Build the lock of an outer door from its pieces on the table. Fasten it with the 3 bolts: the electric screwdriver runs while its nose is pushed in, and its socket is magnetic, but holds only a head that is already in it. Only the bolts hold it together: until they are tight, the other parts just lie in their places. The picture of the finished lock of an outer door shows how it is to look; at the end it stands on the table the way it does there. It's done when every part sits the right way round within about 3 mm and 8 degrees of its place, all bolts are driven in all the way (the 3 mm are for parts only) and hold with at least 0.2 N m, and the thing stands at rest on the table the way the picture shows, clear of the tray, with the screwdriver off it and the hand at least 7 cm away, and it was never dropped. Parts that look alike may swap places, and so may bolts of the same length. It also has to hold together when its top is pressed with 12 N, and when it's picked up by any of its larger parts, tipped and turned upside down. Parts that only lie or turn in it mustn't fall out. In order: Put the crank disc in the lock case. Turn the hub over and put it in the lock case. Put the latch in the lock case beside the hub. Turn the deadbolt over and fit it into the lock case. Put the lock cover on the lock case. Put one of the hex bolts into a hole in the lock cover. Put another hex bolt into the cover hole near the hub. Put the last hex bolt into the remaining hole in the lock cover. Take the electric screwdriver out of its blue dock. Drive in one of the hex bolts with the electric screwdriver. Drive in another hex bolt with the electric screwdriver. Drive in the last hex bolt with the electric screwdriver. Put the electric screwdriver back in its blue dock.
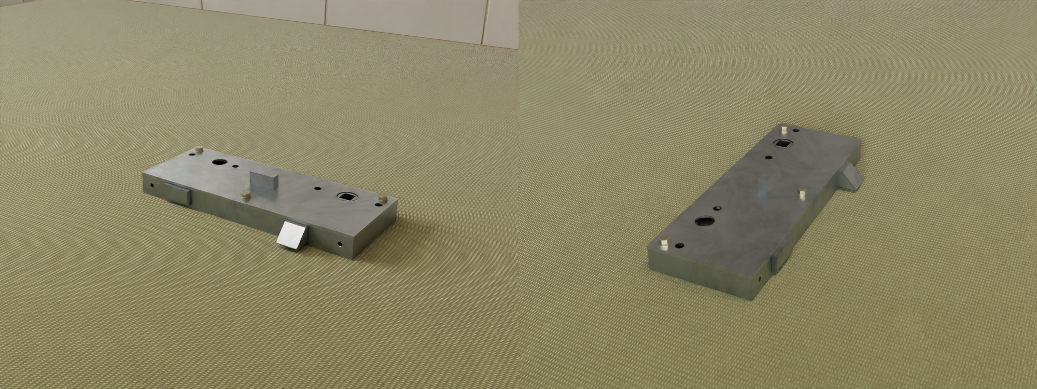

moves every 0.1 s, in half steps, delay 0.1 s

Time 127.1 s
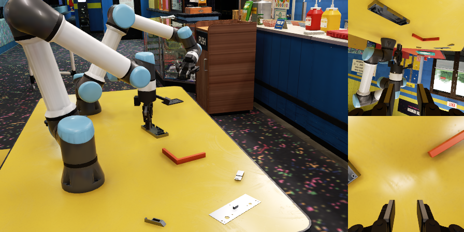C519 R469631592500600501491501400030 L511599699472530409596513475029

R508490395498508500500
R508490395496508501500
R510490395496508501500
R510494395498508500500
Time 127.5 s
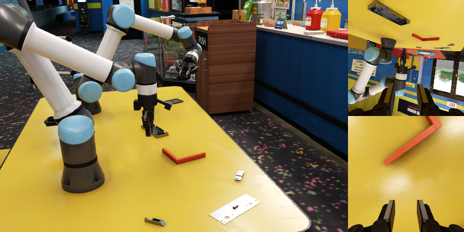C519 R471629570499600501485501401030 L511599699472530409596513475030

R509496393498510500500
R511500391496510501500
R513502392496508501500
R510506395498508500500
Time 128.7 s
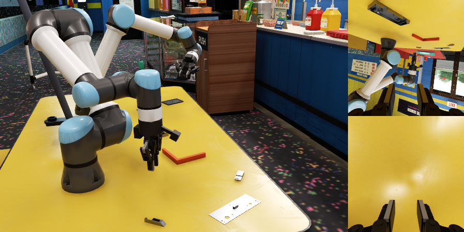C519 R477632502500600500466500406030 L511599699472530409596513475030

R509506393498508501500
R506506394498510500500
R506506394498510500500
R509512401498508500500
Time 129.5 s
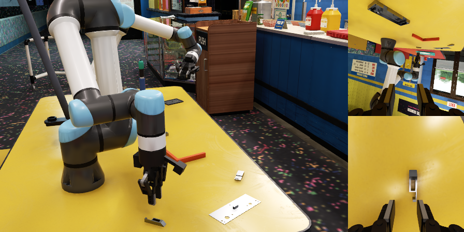C519 R480639464500600501457501410030 L511599699472530409596513475030

R501524486
hold
hold
R500500500
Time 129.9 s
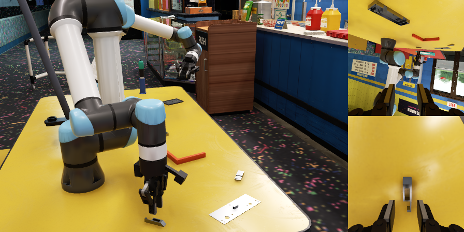C519 R481643462500600500457500410030 L511599699472530409596513475030

hold
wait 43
R500502500
R500506498
R500514498
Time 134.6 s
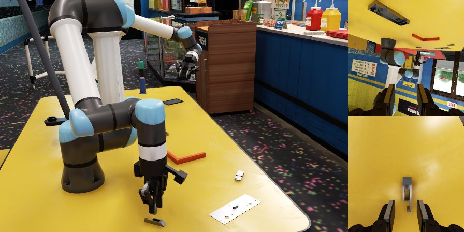C519 R481643462500600500457500410030 L511599699472530409596513475030

R498520500
R498524500
R500524500
R500522498
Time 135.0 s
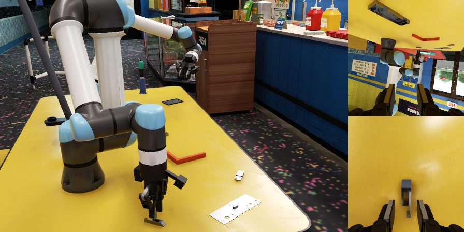C519 R480647461500600500457500410030 L511599699472530409596513475030

R500518500
R500514500
R500510500
R500508500
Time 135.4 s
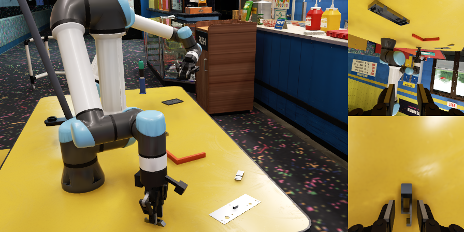C519 R480651461500600500457500410030 L511599699472530409596513475029

R500504500
R500502500
R500502500500500500470
hold
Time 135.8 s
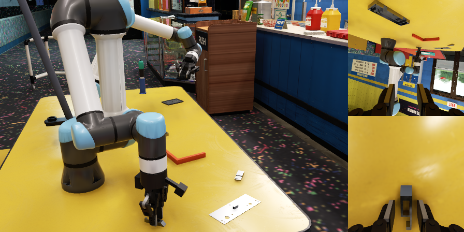C519 R480652461500600500457500410030 L511599699472530409596513475030

hold
R500500500
hold
hold
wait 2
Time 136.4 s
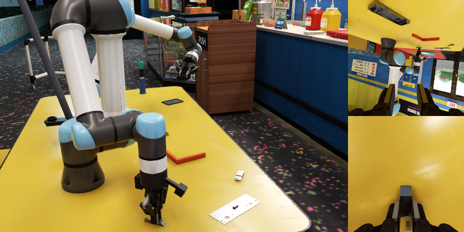C519 R480652461500600500457500410013 L511599699472530409596513475030

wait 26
R500496502
R499486506
R499470512
R501454521
R501450537500496500500
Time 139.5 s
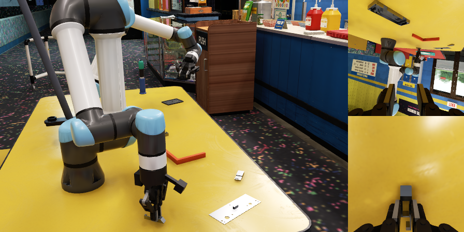C519 R480649463500600500457500410013 L511599699472530409596513475030

R499460560500492500500
R497474578500490500500
R496484590502486500500
R496490598502484500500
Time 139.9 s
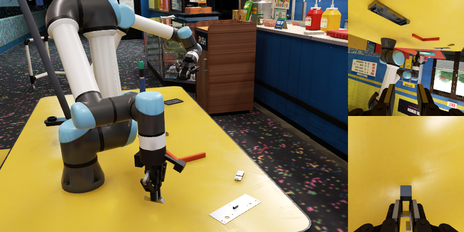C519 R480640475501600499461499408013 L511599699472530409596513475030

R493494601502486500500
R491494601502486500500
R491494601502484500500
R493492601502484500500
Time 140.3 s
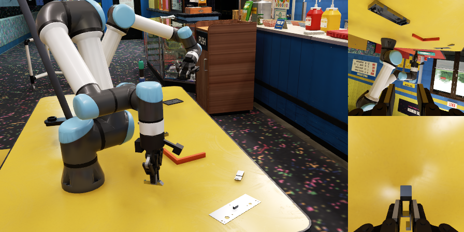C519 R479639497501600499472499404013 L511600699472530409596513475030

R492490603502484500500
R494488604502484500500
R497490602504484501500
R497492600504486501500
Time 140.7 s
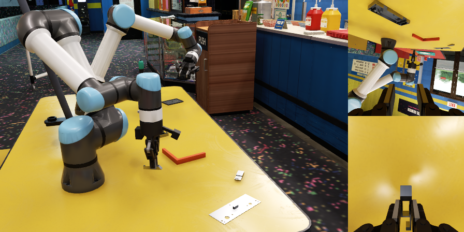C519 R477636519501600498483498401013 L511599699472530409596513475030

R496494596502486500500
R494494596502484499500
R496496596504484499500
R495498600504484501500
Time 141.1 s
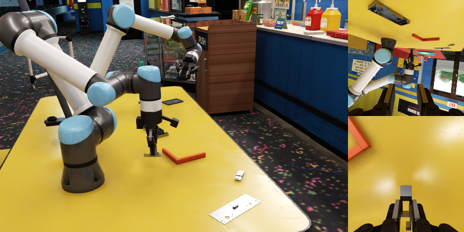C519 R476635540500600498495498400013 L511599699472530409596513475030

R494502604502484500500
R494502606502484499500
R494500606502484500500
R496500604504486501500
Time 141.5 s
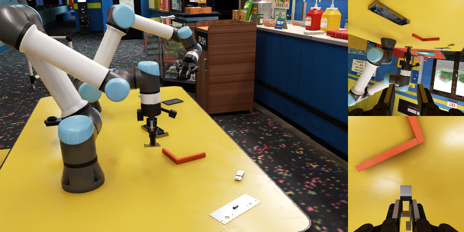C519 R475635562501600499506499400013 L511599699472530409596513475030

R495502602504486501500
R493506599504484501500
R492510603502484499500
R492512605502484500500
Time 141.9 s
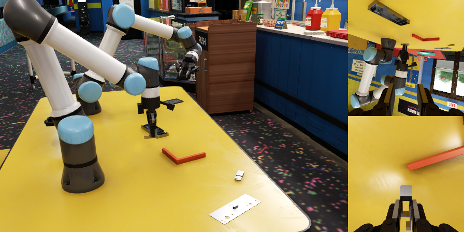C519 R473635584500600499518499402013 L511599699472530409596513475030

R492514605504484501500
R492512603504484501500
R493508601504486499500
R495506602504486501500
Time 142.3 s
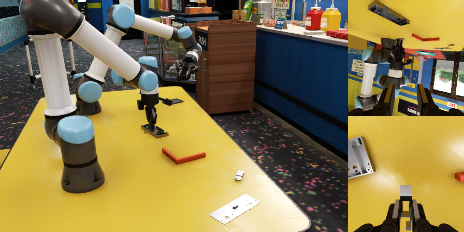C519 R471638607500600499529499404013 L511599699472530409596513475030

R494506604502484500500
R496508604502484500500
R497508602502484500500
R497508600504486501500
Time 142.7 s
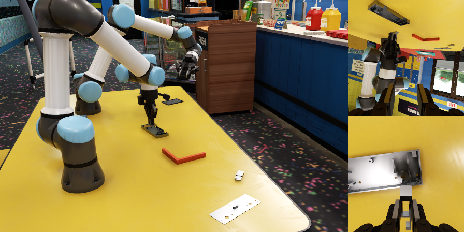C519 R470639629500600499540499408013 L511599699472530409596513475029

R494508596504486501500
R492516580502488499500
R492528556
R496534534502498500500
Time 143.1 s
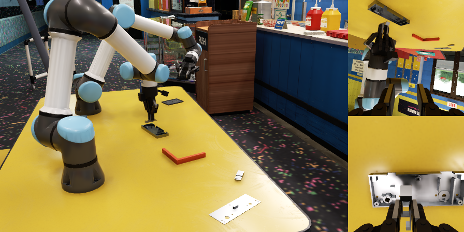C519 R468641648500600499549499413013 L511599699472530409596513475030

R499532518
R502520509
R501508504
R501502502
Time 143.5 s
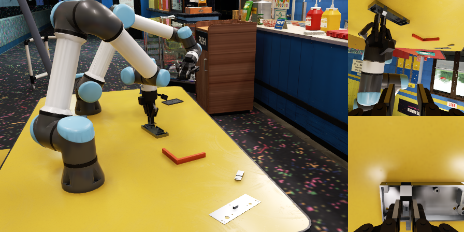C519 R468647653500600500550500413013 L511599699472530409596513475030

hold
hold
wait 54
R502502499500498500500
R504504499
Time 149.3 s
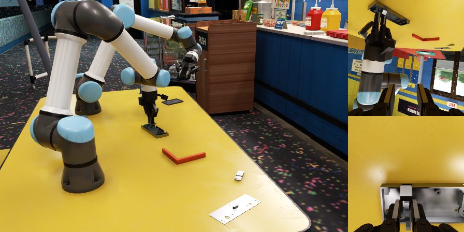C519 R468647653500600500550500413013 L511599699472530409596513475030

R504506501
R502506500
R500506500
R500506500
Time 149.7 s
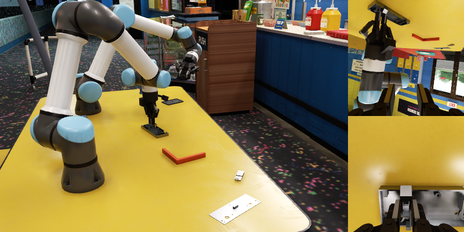C519 R468649653500600500550500414013 L511599699472530409596513475029

hold
hold
R500500500
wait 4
R500502500
hold
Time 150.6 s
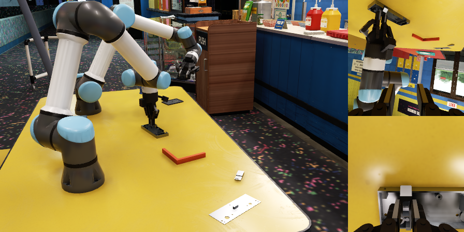C519 R468649653500600500550500414013 L511599699472530409596513475030

R500506500
R500508500
R500508498
R500506500
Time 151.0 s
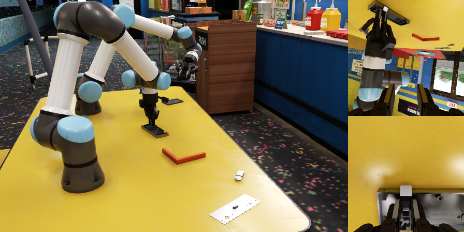C519 R468651653500600500550500414013 L511599699472530409596513475030

R502504500
R504502501
R504500501
R504500501
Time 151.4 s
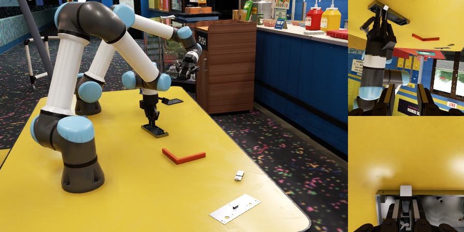C519 R469652653500600500550500414013 L511599699472530409596513475030

R503500503
R503500503
R504500501
R502500500
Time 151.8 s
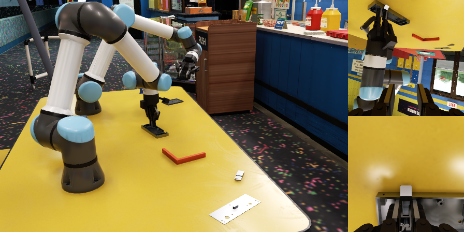C519 R469652654500600500550500414013 L511599699472530409596513475030

hold
hold
hold
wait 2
R500500500500500500515
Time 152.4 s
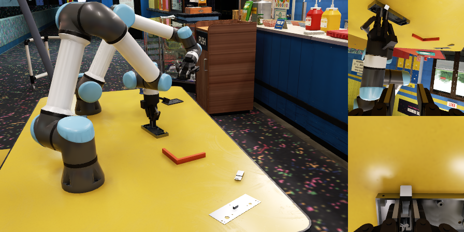C519 R470652654500600500550500414013 L511599699472530409596513475030

R500500500500500500510
hold
hold
hold
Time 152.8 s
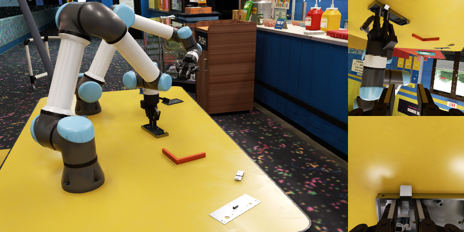C519 R470652654500600500550500414024 L511599699472530409596513475030

R500496500
R502490500
R500478500
R499466498
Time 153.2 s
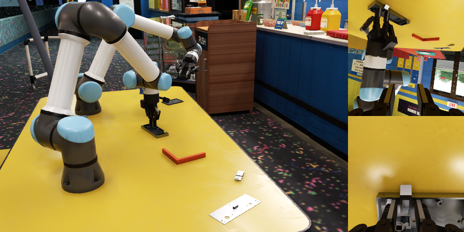C519 R470651654500600500550500414024 L511599699472530409596513475030

R498464500
R500474500
R500486500
hold
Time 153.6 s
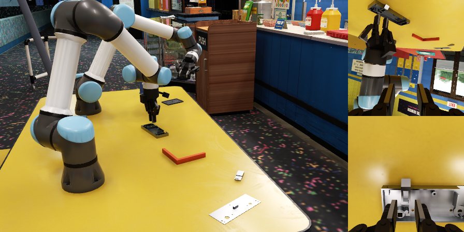C519 R470644654500600500550500414024 L511599699472530409596513475030

hold
hold
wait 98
R500500500500500500513
R503490497
